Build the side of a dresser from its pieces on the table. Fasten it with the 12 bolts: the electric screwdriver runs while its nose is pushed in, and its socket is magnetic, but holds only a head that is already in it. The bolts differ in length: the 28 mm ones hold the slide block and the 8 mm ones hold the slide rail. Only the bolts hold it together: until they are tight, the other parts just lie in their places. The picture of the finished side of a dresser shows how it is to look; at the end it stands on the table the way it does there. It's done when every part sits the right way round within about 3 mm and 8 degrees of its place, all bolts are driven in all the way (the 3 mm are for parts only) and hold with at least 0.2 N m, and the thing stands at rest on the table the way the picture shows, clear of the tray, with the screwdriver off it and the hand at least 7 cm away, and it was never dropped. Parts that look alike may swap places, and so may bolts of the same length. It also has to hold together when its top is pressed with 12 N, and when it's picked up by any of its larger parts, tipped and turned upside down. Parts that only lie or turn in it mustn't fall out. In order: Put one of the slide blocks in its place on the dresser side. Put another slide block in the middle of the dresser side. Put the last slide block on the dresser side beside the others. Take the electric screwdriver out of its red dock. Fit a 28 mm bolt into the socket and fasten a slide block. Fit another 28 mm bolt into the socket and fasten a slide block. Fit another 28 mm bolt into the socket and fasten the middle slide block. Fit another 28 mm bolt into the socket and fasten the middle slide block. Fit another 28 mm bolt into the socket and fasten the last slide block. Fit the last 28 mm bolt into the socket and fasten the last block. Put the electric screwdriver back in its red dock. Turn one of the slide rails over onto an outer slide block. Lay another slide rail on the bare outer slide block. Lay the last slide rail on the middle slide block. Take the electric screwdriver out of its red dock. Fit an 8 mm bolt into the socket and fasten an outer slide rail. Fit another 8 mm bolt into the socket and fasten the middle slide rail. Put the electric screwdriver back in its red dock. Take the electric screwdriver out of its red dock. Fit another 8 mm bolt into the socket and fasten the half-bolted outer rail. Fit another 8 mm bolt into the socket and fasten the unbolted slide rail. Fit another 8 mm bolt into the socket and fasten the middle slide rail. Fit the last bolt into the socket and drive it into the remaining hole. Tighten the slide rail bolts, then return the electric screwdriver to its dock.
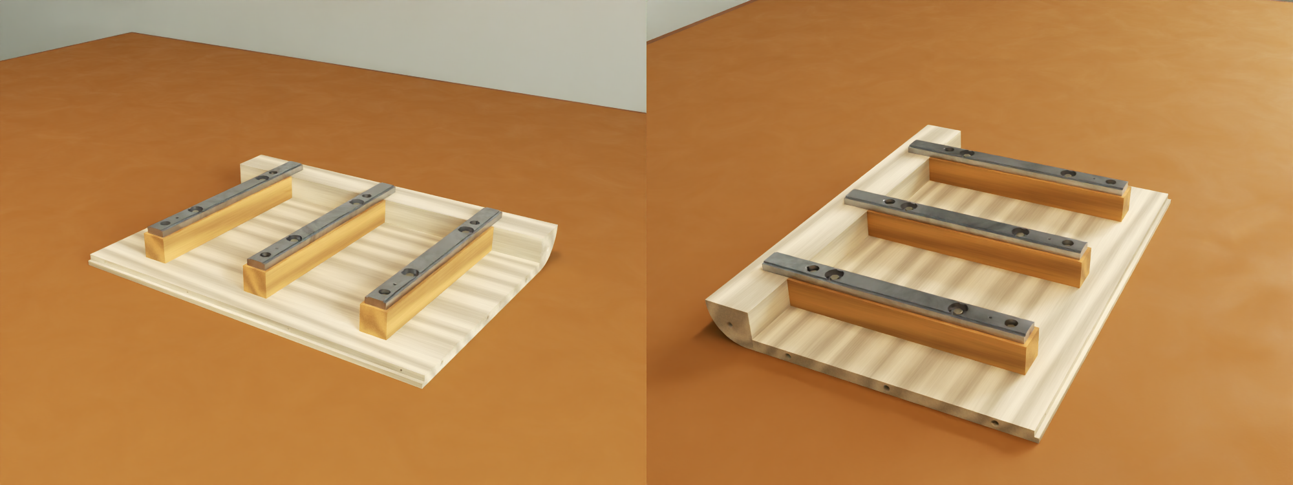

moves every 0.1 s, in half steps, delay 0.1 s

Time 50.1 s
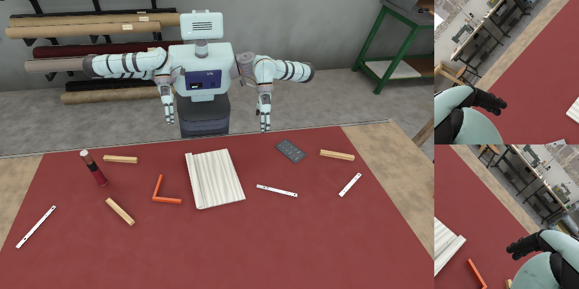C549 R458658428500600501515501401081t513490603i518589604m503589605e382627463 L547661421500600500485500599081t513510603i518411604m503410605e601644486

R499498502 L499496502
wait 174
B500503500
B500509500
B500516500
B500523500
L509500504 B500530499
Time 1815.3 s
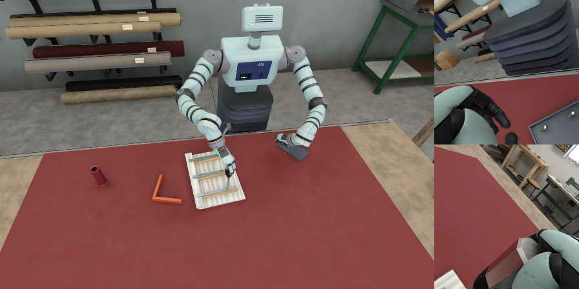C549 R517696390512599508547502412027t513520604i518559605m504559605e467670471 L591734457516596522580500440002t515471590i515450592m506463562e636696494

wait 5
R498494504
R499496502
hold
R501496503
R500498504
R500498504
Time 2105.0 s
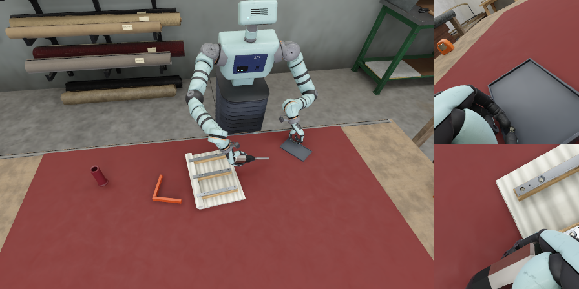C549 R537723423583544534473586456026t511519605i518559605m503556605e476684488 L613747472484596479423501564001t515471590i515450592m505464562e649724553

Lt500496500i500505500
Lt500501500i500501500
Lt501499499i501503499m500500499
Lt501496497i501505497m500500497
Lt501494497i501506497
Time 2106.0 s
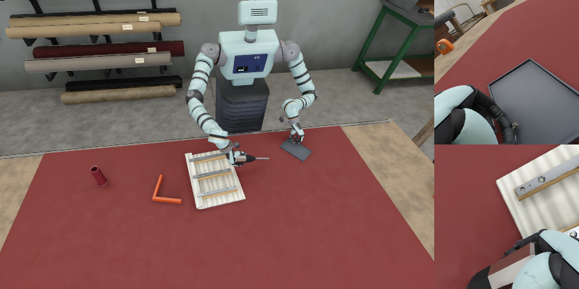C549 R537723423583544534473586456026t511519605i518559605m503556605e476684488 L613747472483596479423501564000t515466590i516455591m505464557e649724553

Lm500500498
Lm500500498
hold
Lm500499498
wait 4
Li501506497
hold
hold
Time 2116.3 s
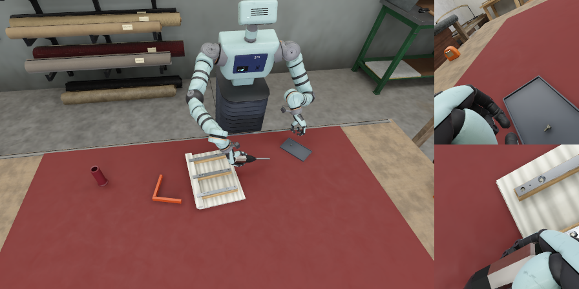C549 R537723423583544534473586456026t512519605i519558605m504556605e476684488 L612733474483596479424500564002t514471591i515450591m505464562e645726551

hold
Ri499481494
Ri500481494
Rt502523493
L499496502
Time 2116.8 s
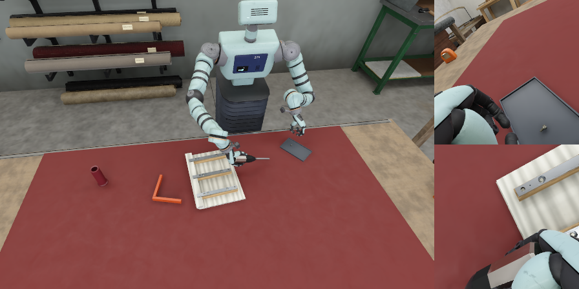C549 R537723423583544534473586456026t513519605i517559605m503556605e476684488 L611733474482596480425500566002t514471591i515450591m505464562e645725550

hold
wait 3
Rt502523493
hold
hold
hold
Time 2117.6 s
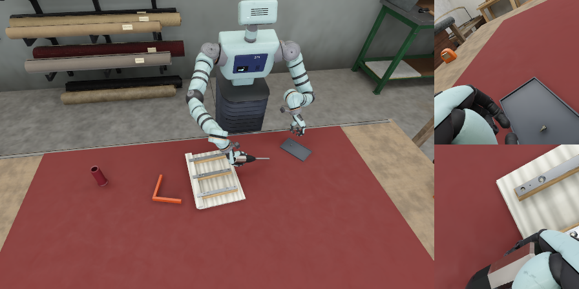C549 R537723423583544534473586456026t513519605i517559605m503556605e476684488 L611733474482596480425500566002t514471591i515450591m505464562e645725550

Rt502523493m501493498
hold
hold
Rt502523493
hold
hold
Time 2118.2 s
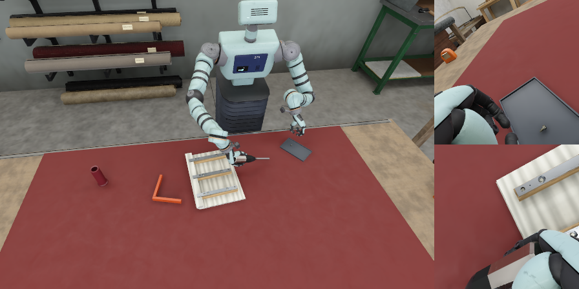C549 R537723423583544534473586456026t512519605i518559605m504557605e476684488 L611733474482596480425500566002t514471591i515450591m505464562e645725550

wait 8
L499498502
L497504497
L495514491
L494524484
L492530479
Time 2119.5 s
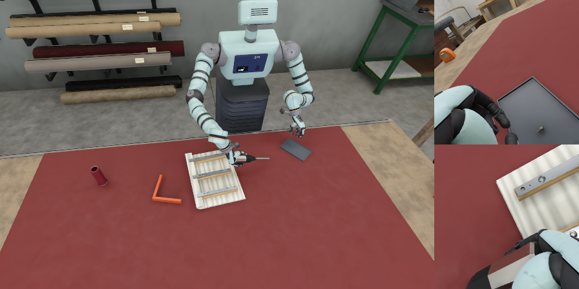C549 R537723423583544534473586456026t512519605i518559605m504557605e476684488 L611735472483596480425500566002t514471591i515450591m505464562e645725549

L489534475497502501500e507490485
L490534478
L493528486
L496520494
L498516499
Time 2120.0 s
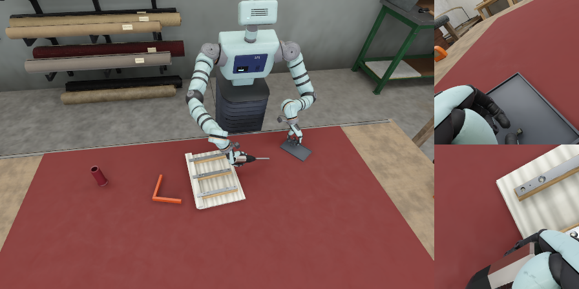C549 R537723422583544534473586456026t512519605i518559605m504557605e476684488 L608744466482596479425500567002t514471591i515450591m505464562e646724547

Rt502523493 L499510502
L500506500500500500500
L502504501
hold
Lt500501501
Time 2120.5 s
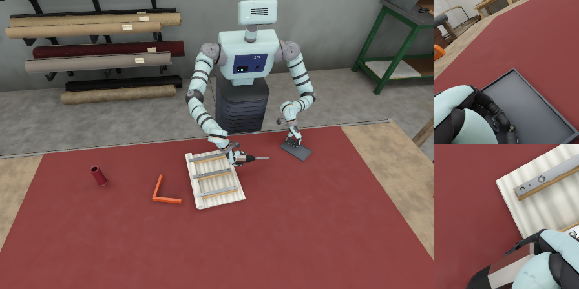C549 R537722423583544534473586456026t511519605i518559605m504557605e476684488 L608747466482596479425500567001t515471590i515450591m505464562e646724547

Lt500497501i501504501
hold
Li500504501
Lt499497500i500504500
Rm500492497 Li500504500
Lt500497500i500500501
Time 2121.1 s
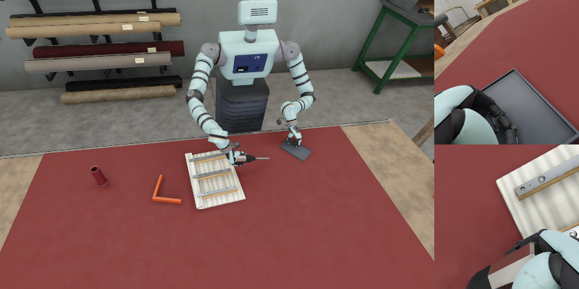C549 R537723423583544534473586456026t511519605i518559605m504557605e476684488 L608747466482596479425500567000t515468590i516455591m505463562e646724547

Lt500501500i500501500
L501500503t500499499i500502499m500500499
L501496503t500497498i501504497m500500497
L500490504t500496498i501504498
L498486504t500495498i501505498m500500497
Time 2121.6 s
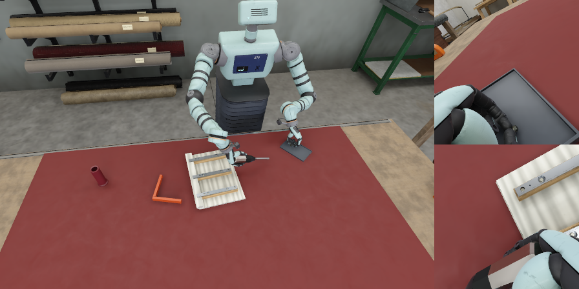C549 R537723422583544534473586456026t511519605i518559605m503557605e476684488 L609747466482596479425500567000t515467590i516456591m505463561e646724547

L498482504m500500497e502494490
L499482502
L499486502t501494497i501506497m500500497
L499490502
Lm500500497
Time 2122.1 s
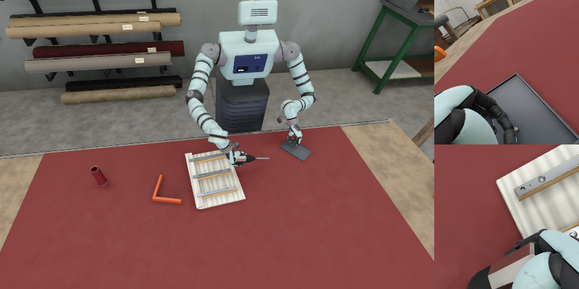C549 R537723423583544534473586456026t511519605i518559605m503557605e476684488 L608744466482596479425500567000t515467590i517457592m505463557e646723546

hold
Lm500500498
Lm500499498
hold
hold
hold
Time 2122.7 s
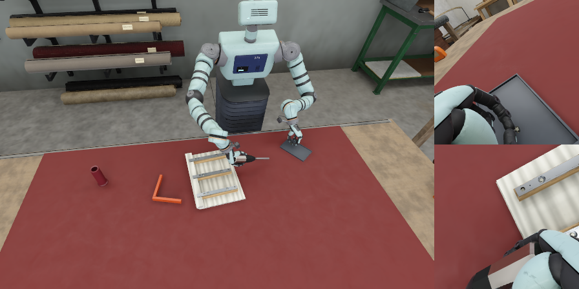C549 R537723423583544534473586456026t511520605i518559605m503557605e476684488 L608744466482596479425500567000t515467590i518457592m505462553e646723546

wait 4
Li499506496
Lt502494497
hold
Li501505496
hold
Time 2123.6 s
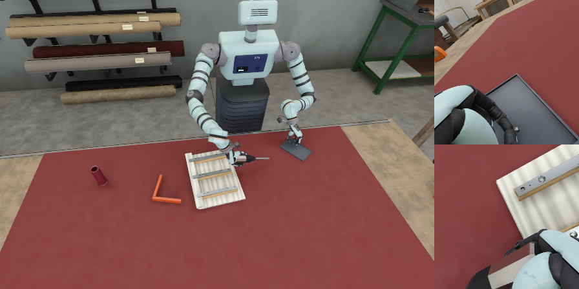C549 R537723423583544534473586456026t511520605i518559605m503557605e476684488 L608744466482596479425500567000t515468590i516457592m505462552e646723546

hold
Li501505497
hold
hold
hold
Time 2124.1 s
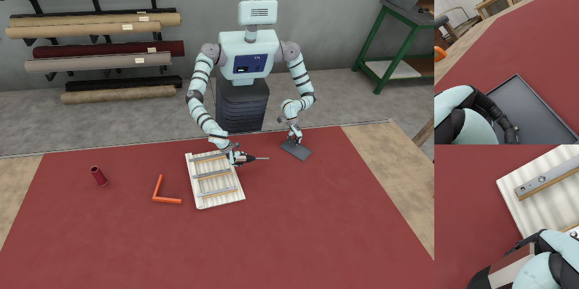C549 R537723423583544534473586456026t511520605i518559605m503557605e476684488 L608744466482596479425500567000t516467590i516457591m505462552e646723546

hold
hold
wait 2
Lt500494497
hold
hold
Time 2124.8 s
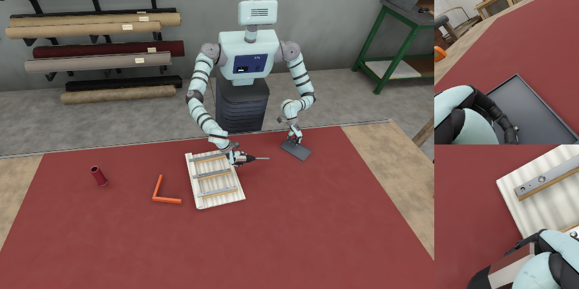C549 R537723423583544534473586456026t511520605i518559605m503557605e476684488 L608744466482596479425500567000t516467590i516457592m505462552e646723546

hold
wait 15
L498496499500502500500
L493496492500506500500
L485496480500512500500
L474496466500522500500
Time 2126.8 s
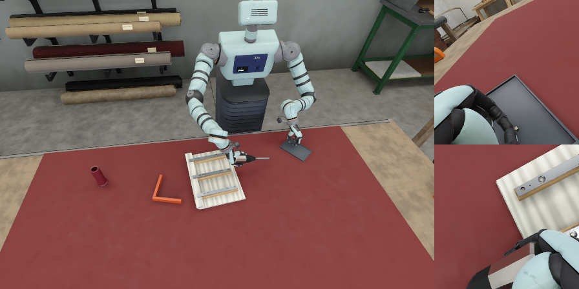C549 R537723423583544534473586456026t511520605i518559605m503557605e476684488 L608744465482596480427500568000t516467590i516457592m505462552e646723545

L465498456500528500500
R498496504 L458496448499532502500
R502498505 L456494443499534502500
R508500510 L456496441497534501500
R518504515 L462500448497530501500
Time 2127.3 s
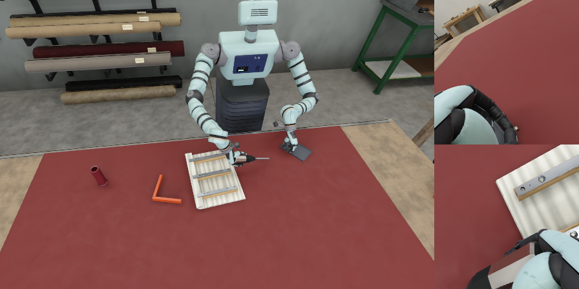C549 R537723423583544534473586456026t511520605i518559605m503557605e476684488 L597744452477596486447500585000t516467590i516457592m505462552e644717534

R529508518 L473504463499524502500
R536512518501502498500 L483506479499516502500e492484479
R536514518 L491508491
R532514517 L498510499498502499500
R528512515498500499500 L499510502
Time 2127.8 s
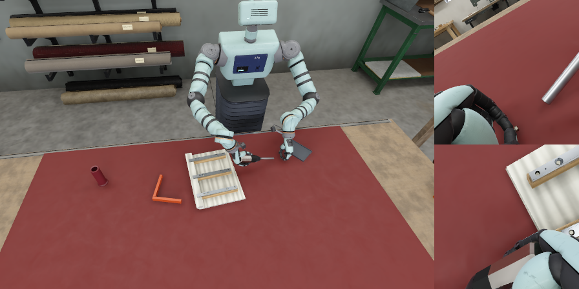C549 R545727426584543534473586457026t511520605i518559605m503557605e478687488 L590746443474596490463500593000t516467590i516457592m505462552e641712528

R524508511 L499506502
R516504509 Lt500495497
R507502508
R502500505
R501498503
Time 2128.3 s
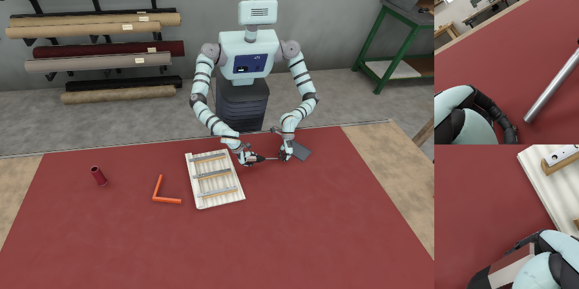C549 R551730428584543533474586456026t511520605i518559605m503557605e480690489 L590748442475596490464500593000t516467590i516457591m505462552e640713528

R501496503
hold
hold
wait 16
R503494503
R505494504
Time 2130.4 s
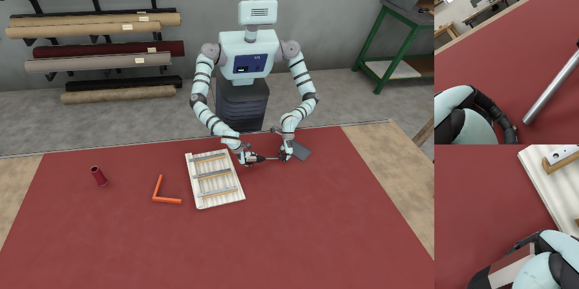C549 R551731429584543533474586456026t511520605i518559605m503557605e480690489 L590748442475596490464500593000t516467590i516457591m505462552e640713528

R505494504
R504494502
hold
R501494503
hold
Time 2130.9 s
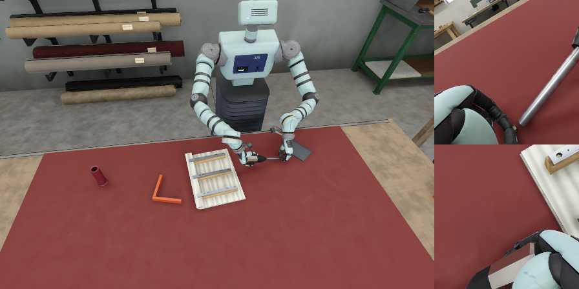C549 R552730429584543534474586456026t511520605i518559605m503557605e481690489 L590748442475596490464500593000t516467590i516457591m505462552e640713528

hold
hold
Rm500492497
hold
Ri500481494
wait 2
Ri498482494
Rt504523493 Lt499494498
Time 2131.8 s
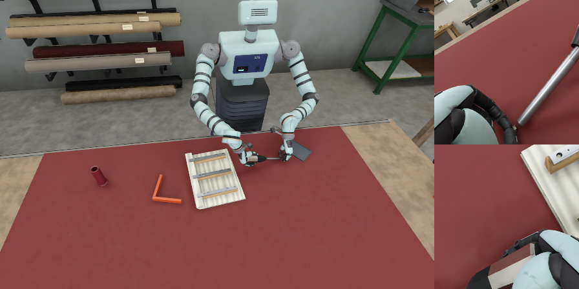C549 R552730429584543534474586456026t511520605i519559605m503557605e481689489 L590748442475596490464500593000t516467590i516457591m505462552e640713528

hold
hold
Li501506497
L499500502
hold
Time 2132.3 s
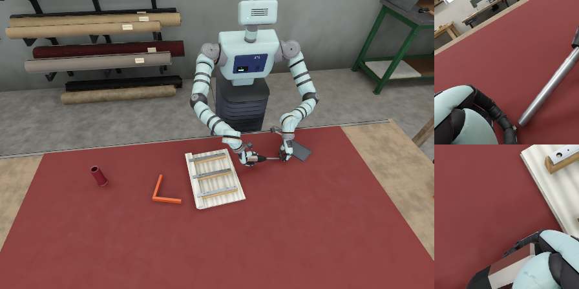C549 R552730429584543533474586456026t511520605i518559605m503557605e481689489 L590748442475596490464500593000t515467590i516457591m505462552e640713528

hold
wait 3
R501494503
R503494503
R503496503
R505496504
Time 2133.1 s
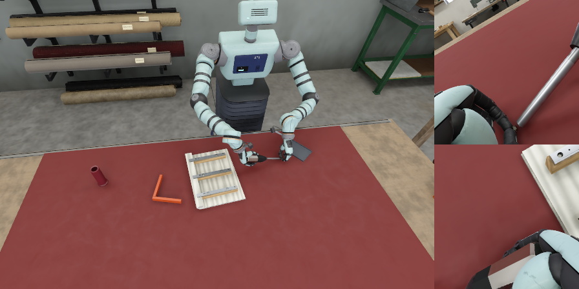C549 R553730429584543534474586456026t511520605i518559605m503557605e481689489 L590748442475596490464500593000t515467590i516457592m505462552e640713528

R506496505
R506496505t504523493
R505496504i499481494
R505496504
R506496505
R508496506
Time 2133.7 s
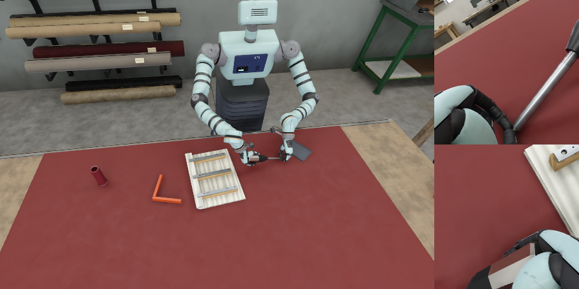C549 R554730429584543533473586456026t511520605i518559605m503556605e482690488 L590748442475596490464500593000t514467590i516457592m505462552e640713528

R509496509 Lt501494497
R509498509
R510498507
R512496508
R510498507 L497502503
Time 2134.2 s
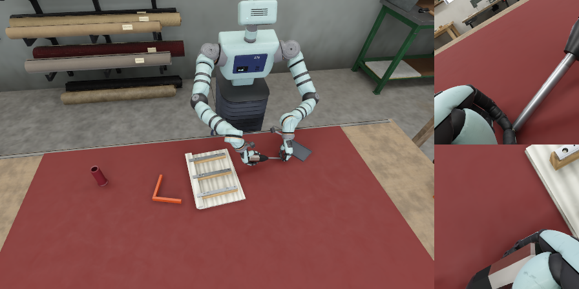C549 R555730430584543533473586456026t511520605i518559605m503556605e482690488 L591748442475596490464500593000t514467590i516456592m505462552e641712528

R508498506 Lt502495498i501506496
R510498507
Lt502496499i501505497
Lt502497499i501504498m500500501
hold
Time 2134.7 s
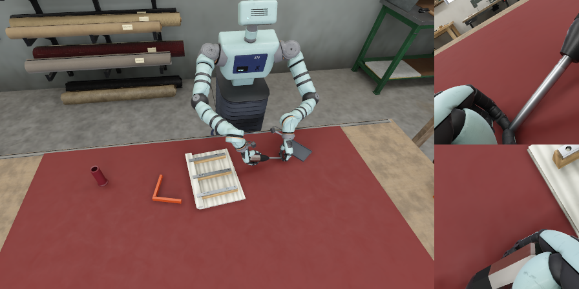C549 R556730430584543533473586456026t511520605i518559605m503556605e482690488 L591748442475596490463500593000t514466589i516457591m505462552e641713528

Lm500500502
Lt502497499i501504498
hold
Rt505523493
hold
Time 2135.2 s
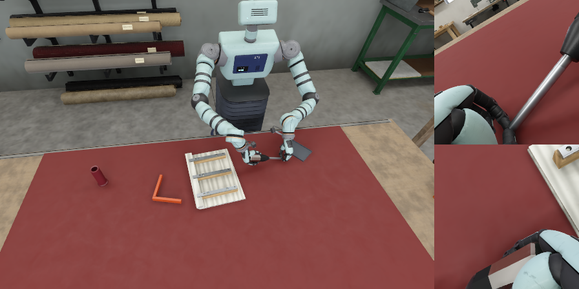C549 R556730430584543533473586456026t511520605i518559605m503556605e482690488 L591748443475596490463500593000t514466589i517457591m505462554e641713528

Li500503498
Lm500501501
Lt501499500i500502499m500500501
Lt501500500i500501500m500499500
Lt500501500i500499500m500499499
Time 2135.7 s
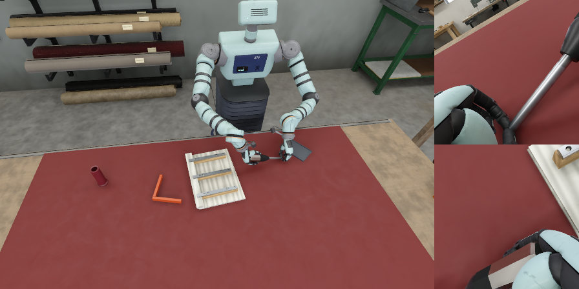C549 R556730430584543533473586456026t512520605i518559605m503556605e482690488 L591748443475596490463500593000t514466589i516457591m505463555e641713528

Lt500502500i500498500
R506496507 Lt500503500i500497500
Rt504523492 Lt500504501i500496501
R506498505 Lt501506501i500495501
Rt503523493 Lt501505501i500495501
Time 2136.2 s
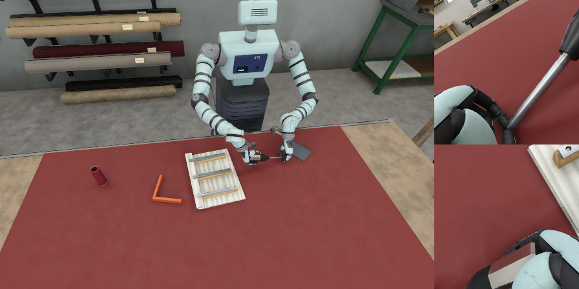C549 R556730430584543533473586456025t512520605i518559605m503556605e482690488 L591748443475596490463500593000t513469589i516454591m505462554e641713528

Lt502504501
L499500502i501498501
hold
Lt501502502i499498501m500501508
Lt500500501i498500500
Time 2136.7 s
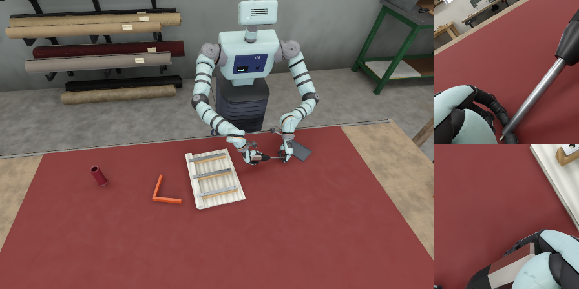C549 R557730431584543534474586456026t512520604i518559605m503556605e483690488 L590748442475596490464500593004t515473589i517451591m505462554e640713528

R495496502 Lt500498500i498502499m500501505
R491496500 Lt501495499i500505498m500500498
R484494497 Li501505498m500500497
R479492493 Lt500496499m500500497
R479488493 Lt500498500i500501500m500500497
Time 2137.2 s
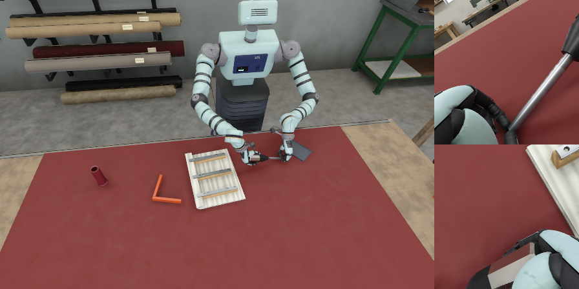C549 R555730430584543534474586456026t512520605i518559605m503556605e482690489 L590748442475596490464500593000t515470589i516454589m505463559e640713528

R480486495 Lt499503502i499494502m500501503
R486486498 Lt499504503m500500502
R492488499 Lt499505503i499495502m500500502
Li499497502m500500502
Lt499505503i499498502m500500502
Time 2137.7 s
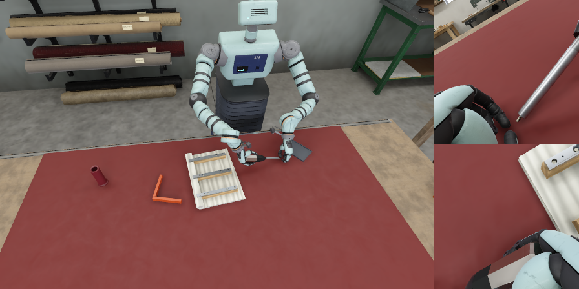C549 R551728428584543533474586456026t512520605i518559605m503556605e480688488 L590748442475596490464500593001t515470589i515450591m506464560e640713528

Li499498502
Lm500500502
Li499498501
Lt499504502i499497501
hold
hold
Lt499505503
Rt502523493
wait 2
Rt503523493 Li500499501
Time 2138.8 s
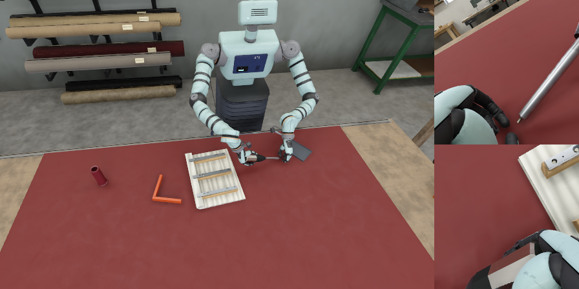C549 R551728428584543534474586456026t511520604i518559605m503556605e480688488 L590748442475596490464500593003t515472590i515448592m506464563e640712528

hold
hold
Rm501493497 Li500500501
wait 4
Li499500500
Rt504523493
hold
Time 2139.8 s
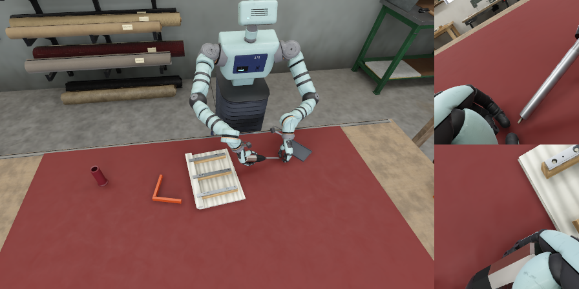C549 R551728428584543534474586456026t511520604i518559605m503557605e480688488 L590748442475596490464500593003t515472591i515449592m506464563e640712528

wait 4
Lt498504502
hold
hold
Li500501500
hold
hold
hold
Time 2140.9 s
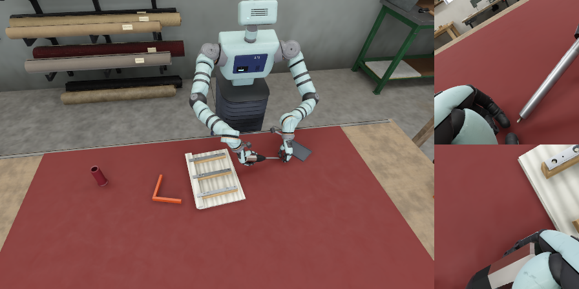C549 R551728428584543534474586456026t511520604i518559605m503556605e480688488 L590748442475596490464500593003t515472590i515449592m506464563e640712528

hold
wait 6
Li500499500
hold
R497494503 L500500504t500502501i500500499
R491488500 L500492504
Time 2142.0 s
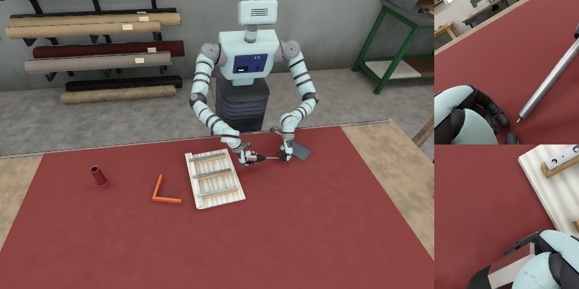C549 R551728428584543534474586456026t511520604i518559605m503556605e480688488 L590748442475596490464500593003t515472590i515449592m506464563e640712528

R486476498 L500476504t500499499i500503499m500500499
R477458496499496502500 L498452504t501495498i501504499m500500498
R471442496496490505500 L504436506t501493497i501505498m500500497
R470428498492484507500 L516430514501504498500t500500501i500498501m500500501
R472420498489478510500 L531432525502508496500e537470501
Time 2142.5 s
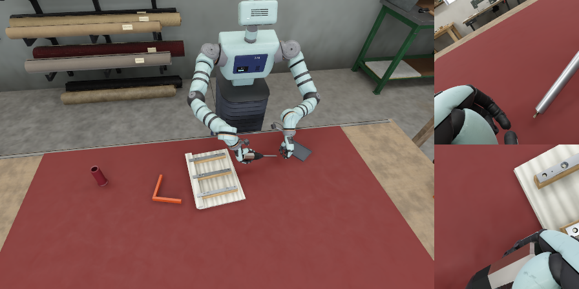C549 R546721427582545536474585454026t511520604i518559605m503556605e478684487 L591739443475596490464500593000t515469589i516453590m506464561e642710527

R477418498485474513500 L545442536502514495500
R479426502484472515500m501493498 L556452545503518493500
R480440506484472515500 L567460552504520491500
R479454508485472513500 L569464555504520491500
R481464509483472512500 L565462556502520490500
